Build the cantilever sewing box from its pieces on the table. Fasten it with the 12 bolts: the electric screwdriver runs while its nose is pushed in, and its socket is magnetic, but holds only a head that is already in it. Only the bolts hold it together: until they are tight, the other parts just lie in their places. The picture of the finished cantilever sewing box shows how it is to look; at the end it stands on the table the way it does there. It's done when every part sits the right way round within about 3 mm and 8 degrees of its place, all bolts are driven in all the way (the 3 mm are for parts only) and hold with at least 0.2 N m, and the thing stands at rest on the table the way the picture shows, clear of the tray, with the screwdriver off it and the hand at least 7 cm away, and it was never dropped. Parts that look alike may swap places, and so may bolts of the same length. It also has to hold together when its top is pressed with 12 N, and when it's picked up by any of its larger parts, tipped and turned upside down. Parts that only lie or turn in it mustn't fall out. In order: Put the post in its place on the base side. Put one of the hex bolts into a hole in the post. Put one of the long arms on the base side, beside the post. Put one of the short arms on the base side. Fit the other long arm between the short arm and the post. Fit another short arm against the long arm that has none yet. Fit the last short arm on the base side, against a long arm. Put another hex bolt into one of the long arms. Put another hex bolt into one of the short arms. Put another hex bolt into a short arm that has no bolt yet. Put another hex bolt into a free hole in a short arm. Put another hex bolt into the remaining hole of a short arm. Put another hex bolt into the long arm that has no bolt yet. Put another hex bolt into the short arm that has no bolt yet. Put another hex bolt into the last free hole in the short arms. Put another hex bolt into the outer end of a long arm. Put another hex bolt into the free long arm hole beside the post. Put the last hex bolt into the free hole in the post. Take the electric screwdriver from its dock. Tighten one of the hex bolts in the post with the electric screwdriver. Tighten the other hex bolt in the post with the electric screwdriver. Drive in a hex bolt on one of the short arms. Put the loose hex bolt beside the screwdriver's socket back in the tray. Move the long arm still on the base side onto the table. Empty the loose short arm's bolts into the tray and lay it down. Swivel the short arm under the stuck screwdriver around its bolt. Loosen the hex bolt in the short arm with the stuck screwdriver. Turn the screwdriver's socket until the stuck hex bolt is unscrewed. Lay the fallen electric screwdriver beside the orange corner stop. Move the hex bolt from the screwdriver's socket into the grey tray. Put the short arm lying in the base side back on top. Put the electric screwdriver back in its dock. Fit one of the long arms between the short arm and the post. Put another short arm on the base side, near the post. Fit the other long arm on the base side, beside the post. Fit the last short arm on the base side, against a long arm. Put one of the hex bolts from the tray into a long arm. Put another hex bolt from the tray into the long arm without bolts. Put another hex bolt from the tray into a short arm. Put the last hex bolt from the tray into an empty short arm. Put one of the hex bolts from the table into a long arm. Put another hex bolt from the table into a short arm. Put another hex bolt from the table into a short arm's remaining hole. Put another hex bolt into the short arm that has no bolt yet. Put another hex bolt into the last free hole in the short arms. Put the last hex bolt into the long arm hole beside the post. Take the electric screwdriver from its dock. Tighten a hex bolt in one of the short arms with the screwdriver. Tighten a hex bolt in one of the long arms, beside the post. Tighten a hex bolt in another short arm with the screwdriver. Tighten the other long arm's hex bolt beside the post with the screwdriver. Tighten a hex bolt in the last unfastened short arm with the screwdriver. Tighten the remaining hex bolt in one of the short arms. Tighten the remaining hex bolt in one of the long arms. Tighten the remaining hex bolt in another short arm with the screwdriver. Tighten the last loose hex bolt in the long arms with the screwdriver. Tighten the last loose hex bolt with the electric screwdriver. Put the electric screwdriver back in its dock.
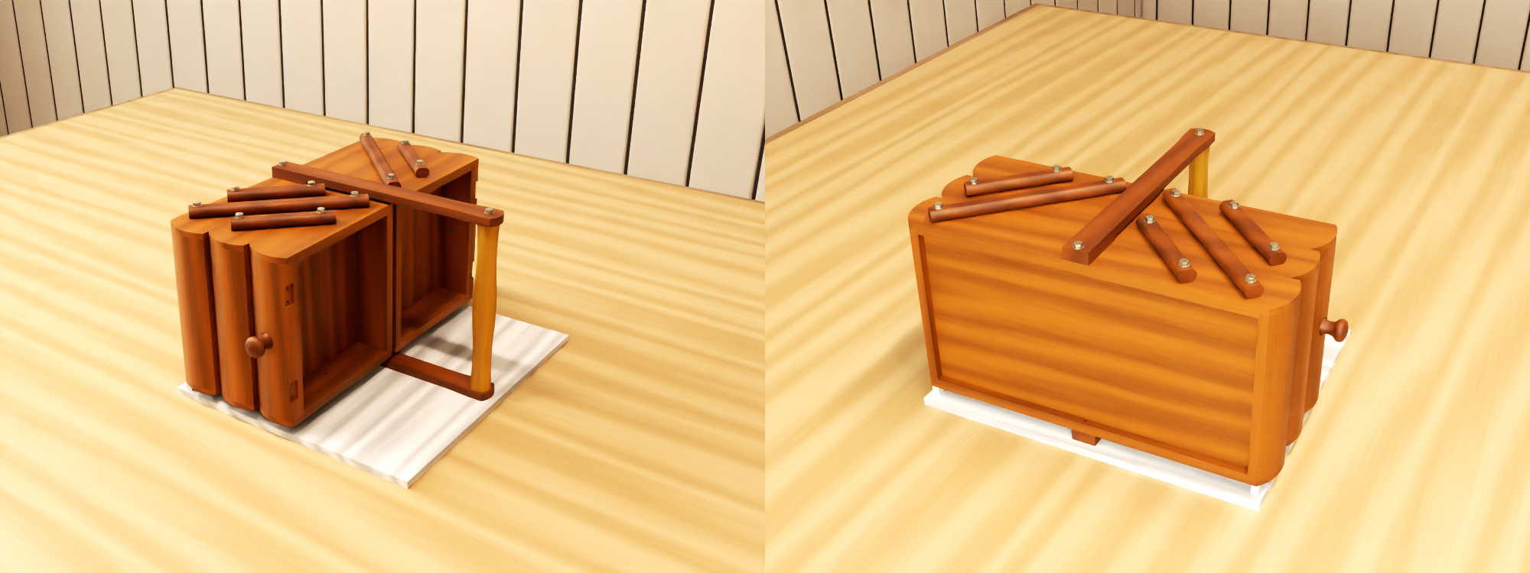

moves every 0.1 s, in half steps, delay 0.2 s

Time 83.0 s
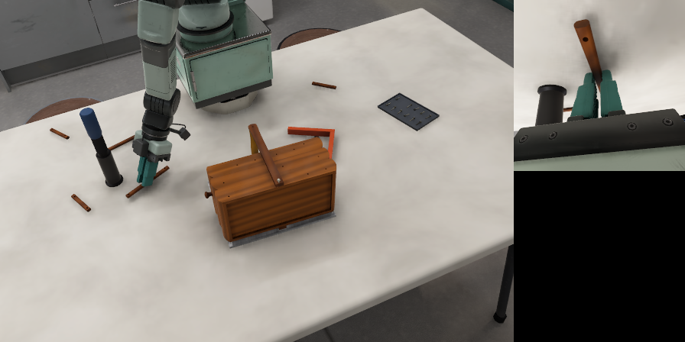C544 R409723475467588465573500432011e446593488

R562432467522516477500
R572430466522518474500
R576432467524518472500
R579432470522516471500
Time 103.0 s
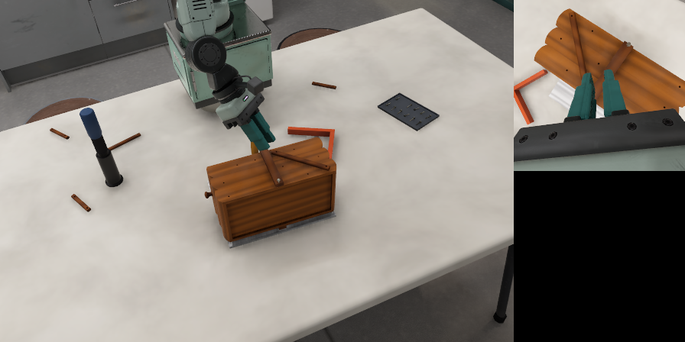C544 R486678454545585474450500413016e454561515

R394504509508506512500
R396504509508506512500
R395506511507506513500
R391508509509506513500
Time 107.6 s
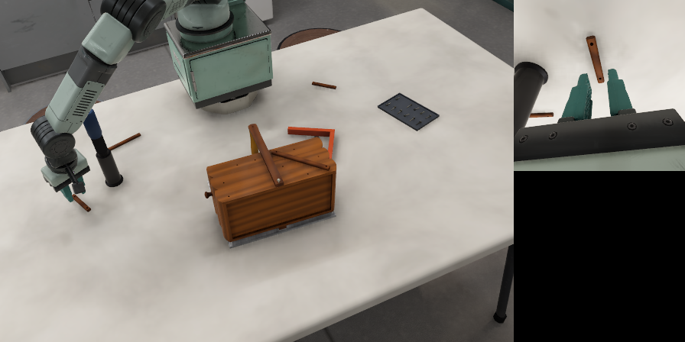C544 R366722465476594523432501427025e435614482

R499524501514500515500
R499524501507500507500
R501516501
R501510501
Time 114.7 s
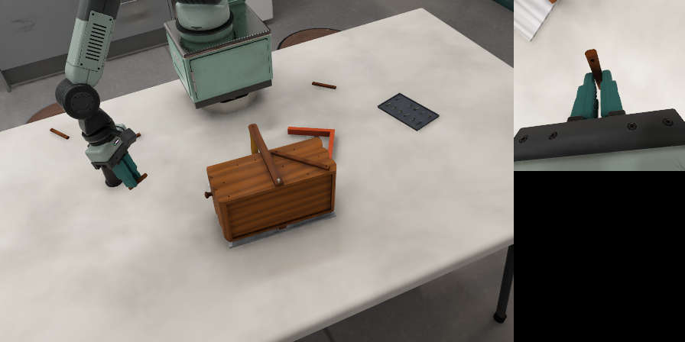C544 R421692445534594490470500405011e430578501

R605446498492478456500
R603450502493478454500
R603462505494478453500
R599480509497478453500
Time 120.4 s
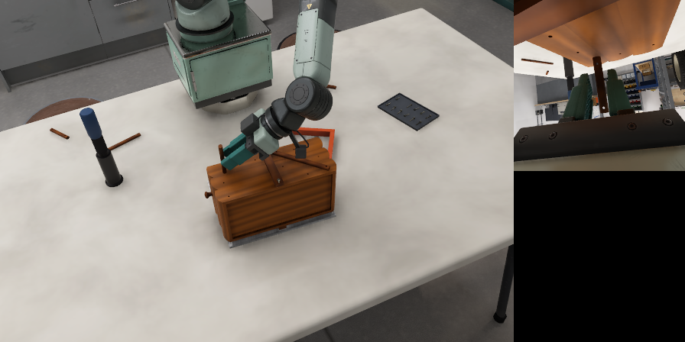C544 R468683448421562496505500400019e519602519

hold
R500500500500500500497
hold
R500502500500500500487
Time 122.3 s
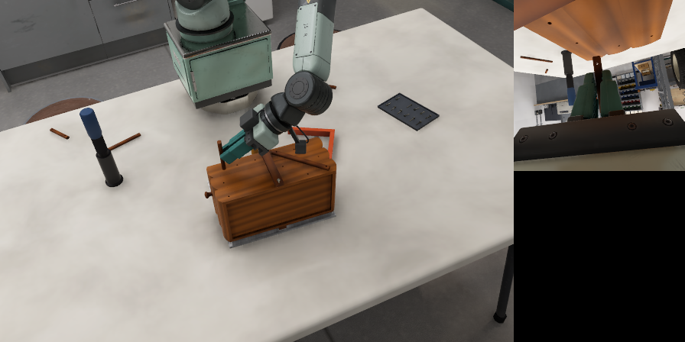C544 R468678448424565495507501400011e516594520

R507482493514466448500
R507490493519464447500
R507498496520464445500
R506502497524464447500
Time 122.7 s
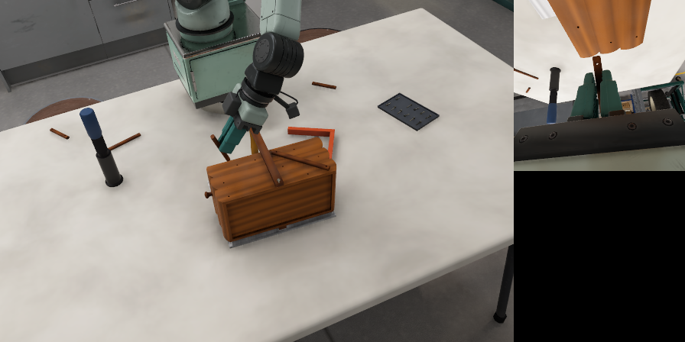C544 R469672446456589487533502406011e494571520

R506506500527464450500
R506510500531462452500
R504512502536462453500
R504518504538464456500
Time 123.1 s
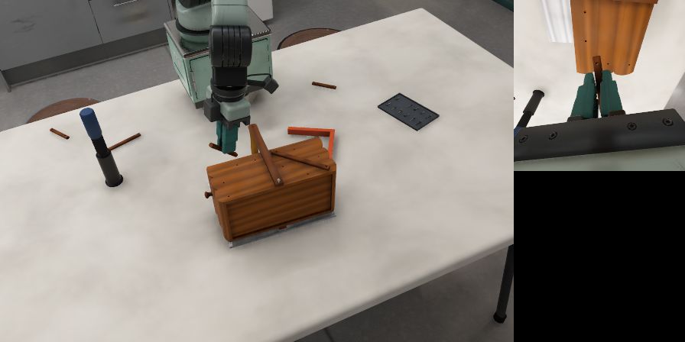C544 R471673446494600498558502419011e470567511

R503526506541464459500
R500532506542464463500
R496536507542466469500
R497538506536474477500
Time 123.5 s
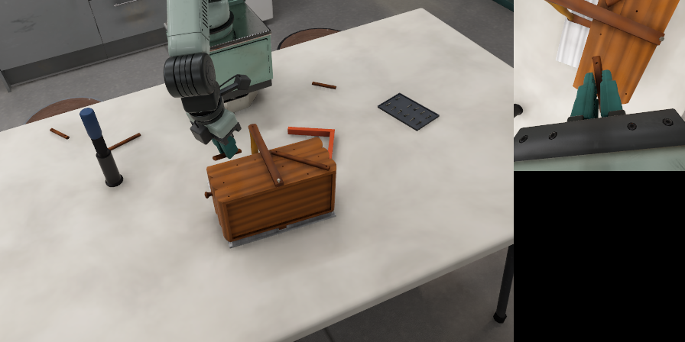C544 R471677446522593529579501439011e457581496

R497538506529482484500
R498532504514490492500
R500524503
R500514500
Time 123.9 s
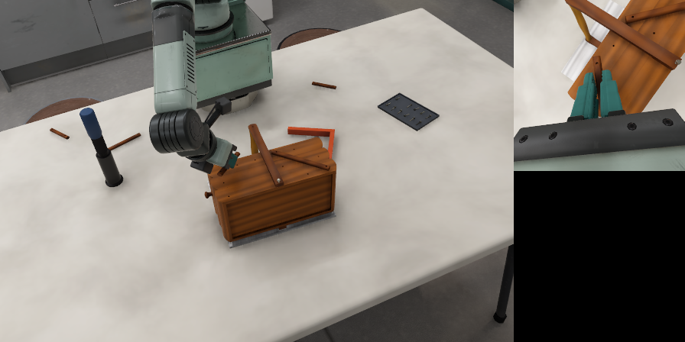C544 R470684447528579555589500454011e453598486

hold
hold
hold
hold
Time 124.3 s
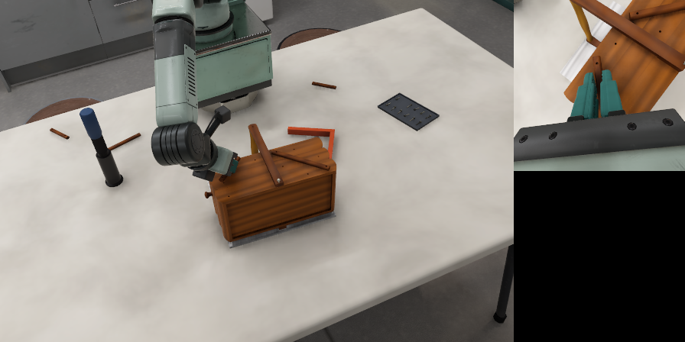C544 R470687447528579555589500455011e453599485

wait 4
R500504500
R500508500
R500508500
R500508500
R500510500
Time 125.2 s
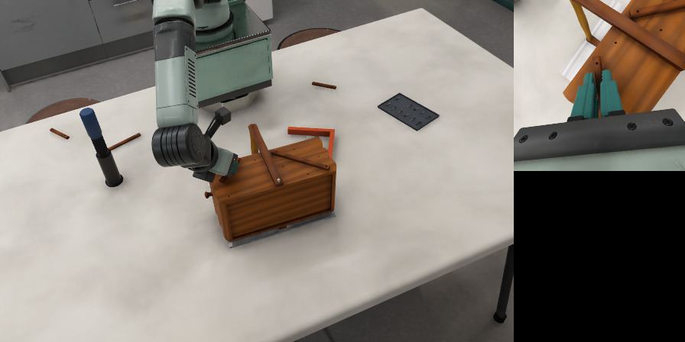C544 R470688447528579555589500455011e453600485

R500510500
R500506500
R500500500
hold
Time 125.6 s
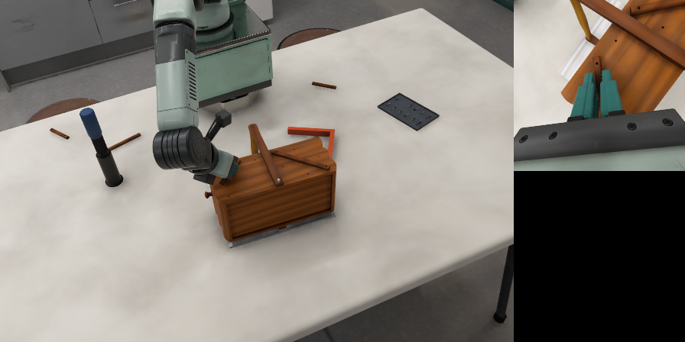C544 R470689447528579555589500455011e453600485

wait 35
R500500500500500500514
R500500500500500500505
hold
hold
R500498500
R500482500
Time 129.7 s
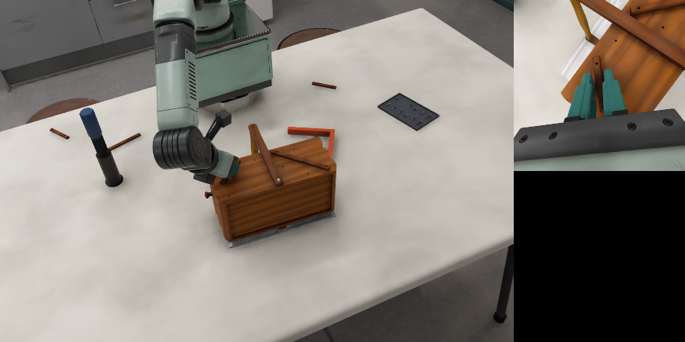C544 R470689447528579555589500455016e453600485

R494464505
R474456525494504503500
R452458545490508507530
R437470556488510508500
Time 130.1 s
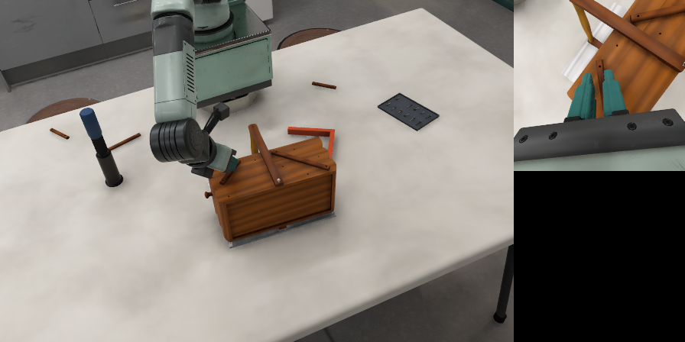C544 R468683450528580553588500453016e452593488

R424484563486512508500
R410496556484514509500
R407502544484514512500
R403506534484514512500
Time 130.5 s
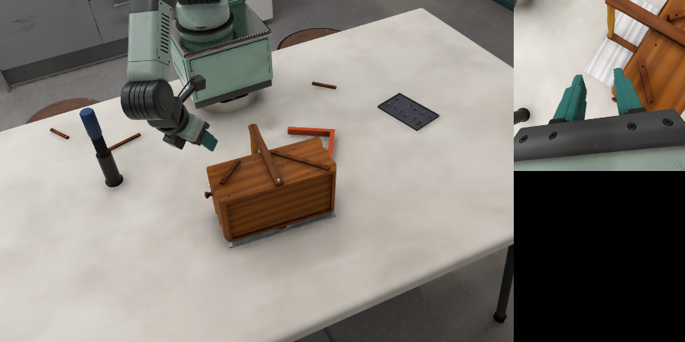C544 R451679462527587541584500445046e446576500

R400508531484512512500
R405508536487512512500
R408508548487512512500
R413508559487510512500
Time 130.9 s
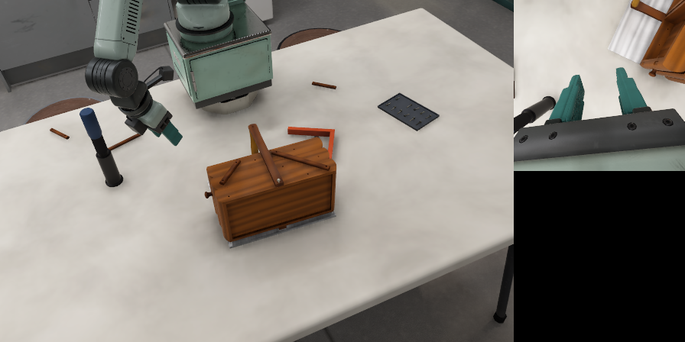C544 R430681470522593528578500437046e439569507

R417506567488510511500
R425504570490510510500
R425504575490510512500
R431510578490510512500
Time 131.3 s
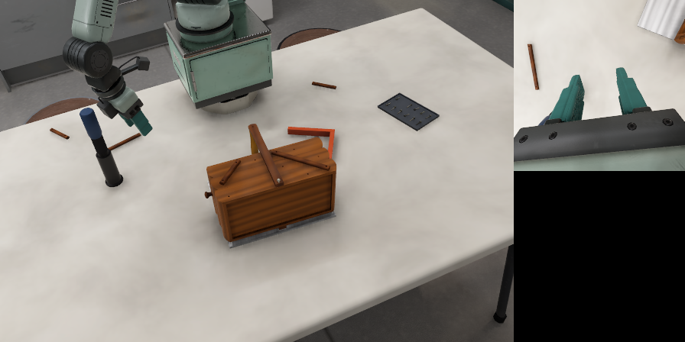C544 R411682484517597517572500431046e432563516

R434518581491510511500
R442532579493510510500
R449548578493510510500
R459564571493508510500
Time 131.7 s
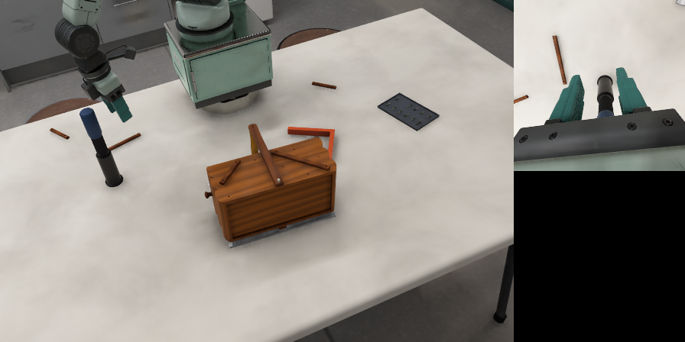C544 R397686501510599509567500425046e425560523

R468574565493506510500
R472578561494506508500
R477574557496506507500
R484564548494506505500
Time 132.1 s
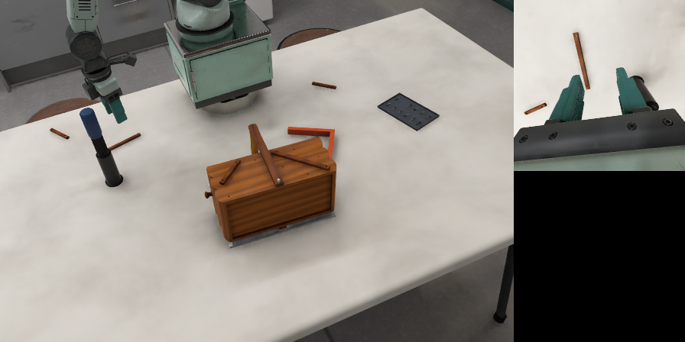C544 R389702516504600504562500422046e410566525

R487552536496504504500
R492538521498502504500
R497526508
R501514501
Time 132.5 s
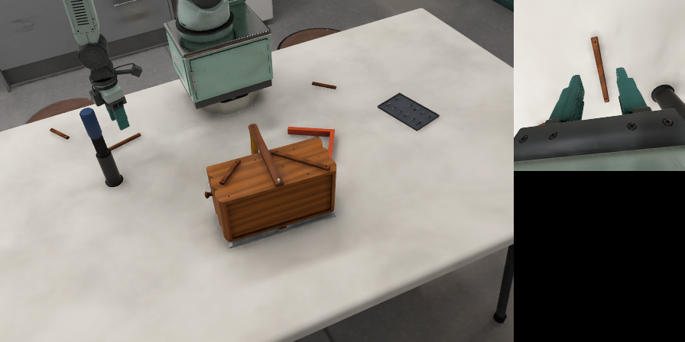C544 R386714524500600501560500420046e395574529

hold
R500500500
hold
hold
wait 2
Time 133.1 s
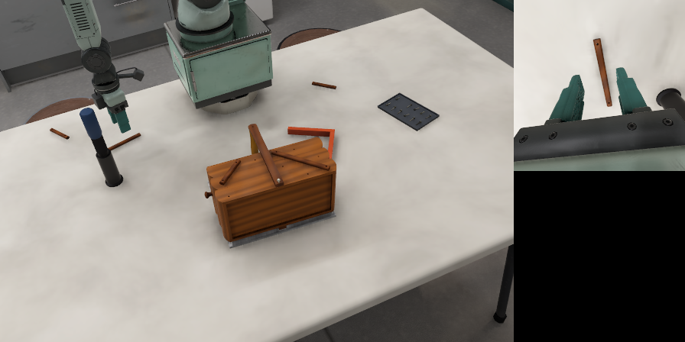C544 R386716524500600501560501420046e393576528

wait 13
R497506497500500500479
R489518491
R484530485
R481540480
R482540481
R489538488500498500500
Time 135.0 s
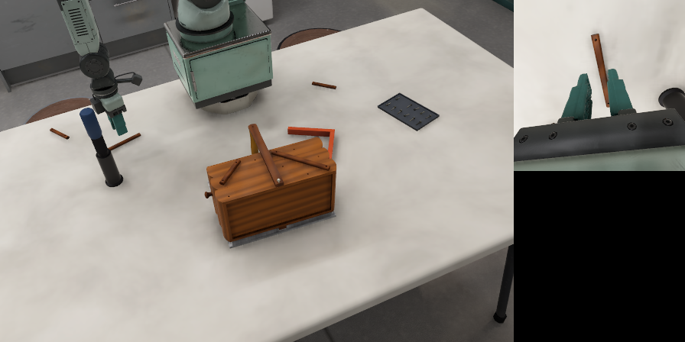C544 R383721522500600501560501420025e390582525

R495532494
R499522499
R500512500
R500508500
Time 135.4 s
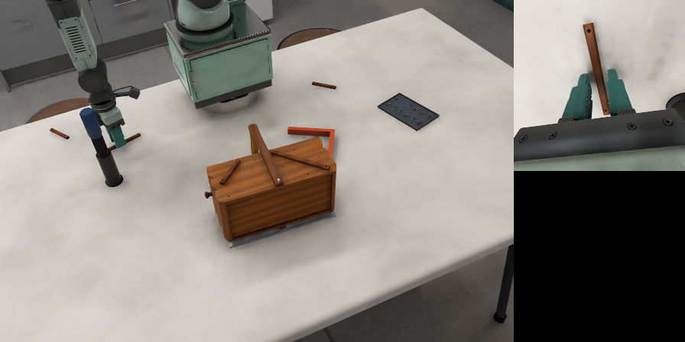C544 R381728519500600501561501420025e386589523

R500506500500500500494
hold
hold
hold
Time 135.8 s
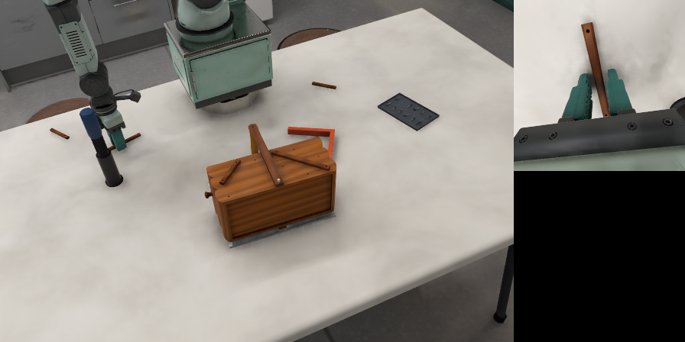C544 R381730519500600501561501420020e386590523

R499500501500500500497
hold
R500502500500500500497
hold
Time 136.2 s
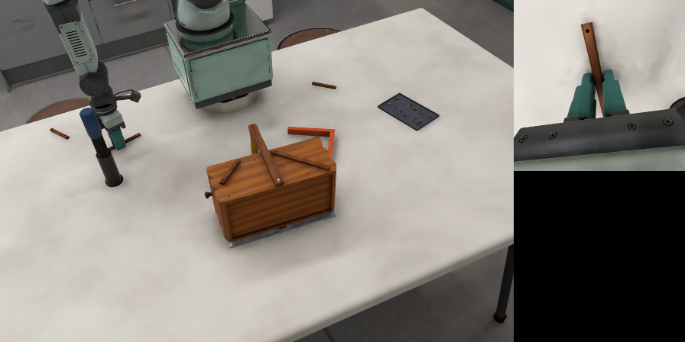C544 R381730519500600501561500420016e385590523

R500500500500500500487
hold
hold
hold
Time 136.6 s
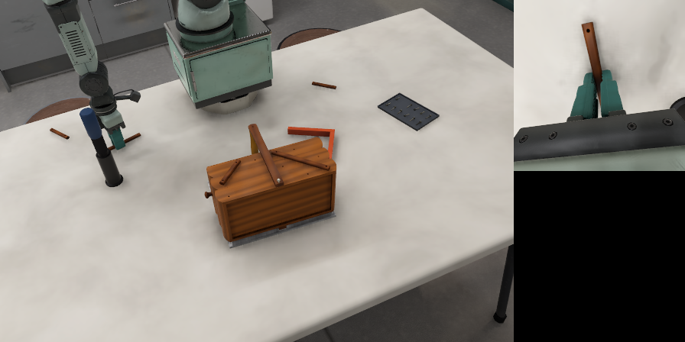C544 R381730519500600501560500420011e385590523

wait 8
R500496500
R501482499
R501460499
R502434493500494500500
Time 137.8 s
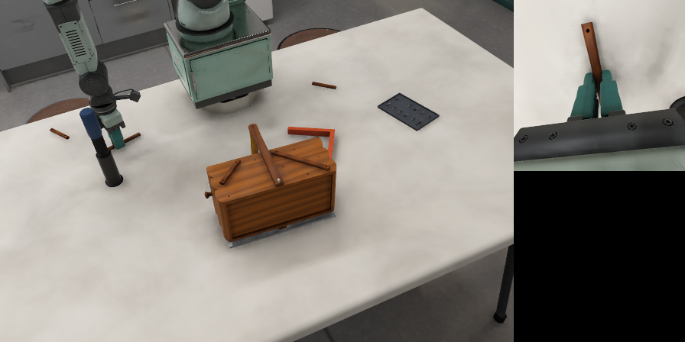C544 R381728519500600501561500420011e386588523

R503416483500486500500
R506404478500482500500
R508398476500480500500
R508396476501480499500
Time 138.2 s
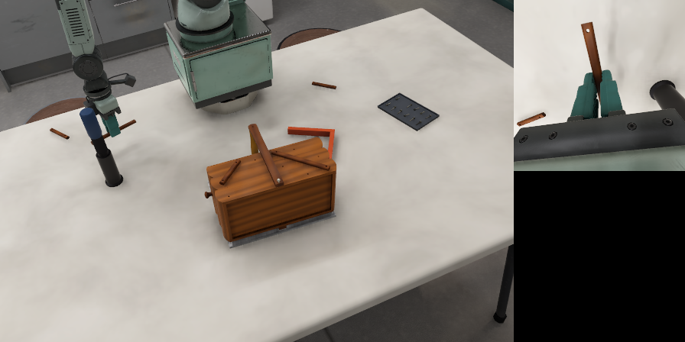C544 R382711516500600500567500426011e399573525

R508398476501480499500
R509398475500480500500
R511398476500480500500
R511398473500478500500
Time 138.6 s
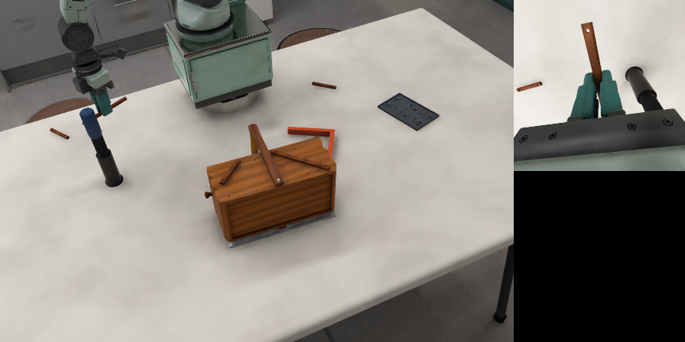C544 R384688511500600500578500437011e418558532

R515406467501474499500
R526422451501460499500
R536442436500446500500
R545474428500438500500
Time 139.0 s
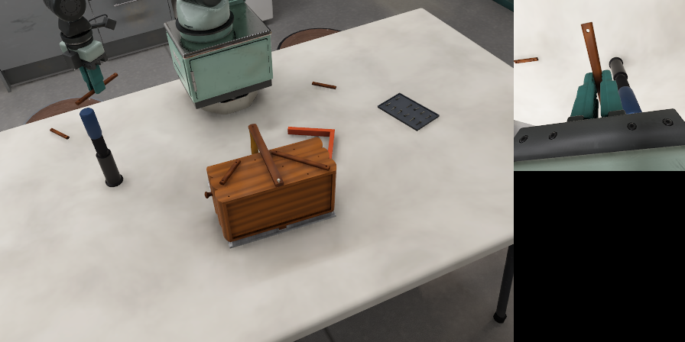C544 R388667503500600500590500456011e430550541

R555496421500432500500
R561510424500434500500
R563516427500434500500
R565516431499434499500
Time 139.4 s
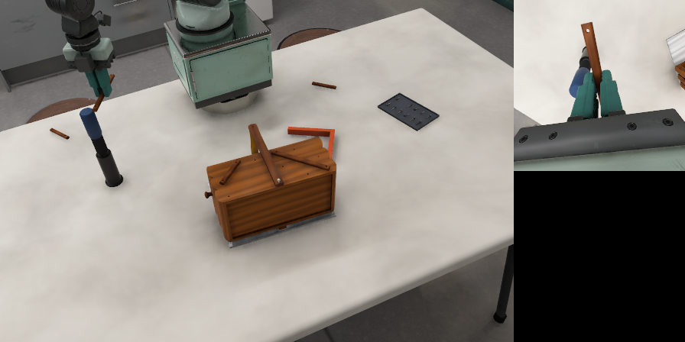C544 R400665487500600501600500505011e433551537

R570516434499432499500
R571514442500434500500
R574516444500432500500
R577516453500432500500
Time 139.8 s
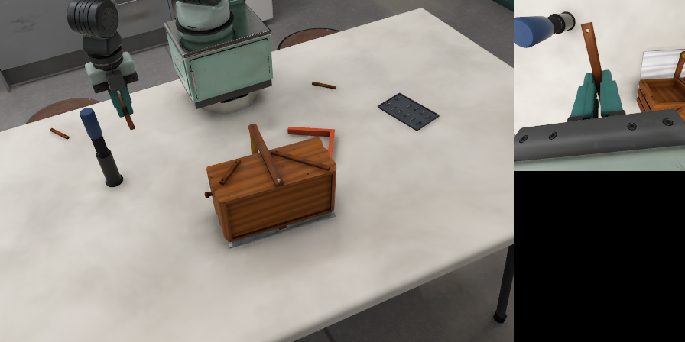C544 R415668473500600501585500553011e434554529

R576516462499434499500
R576516473499434499500
R576514481500434500500
R575516487500432500500
